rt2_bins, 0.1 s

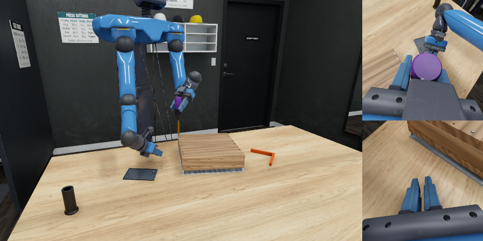R 477 -308 814, -4 79 -62, 98 15 12, 12. L 517 -209 1048, 12 -77 -63, -99 -15 0, 41. Base. Camera 1286 -963 1317, -67 68 -30, 72 70 -1

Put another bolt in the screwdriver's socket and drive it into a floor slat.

0 131 117 127 110 122 136 223 131 128 124 129 128 125 171 128 128 128
